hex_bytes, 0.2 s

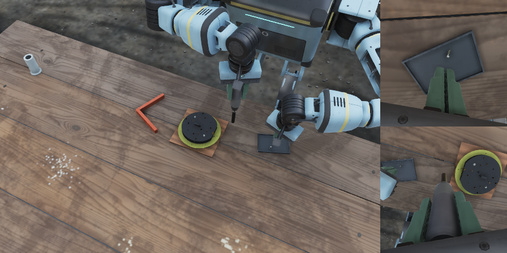R 120 793 678, 0 100 0, -100 0 -4, 31. L 279 1018 662, -4 99 13, -74 -11 66, 2. Base. Camera 1068, -2 82 58, 100 3 0

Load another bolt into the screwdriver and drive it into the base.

800800800800800800FED8708967C56EC75C6BAFFF800800800
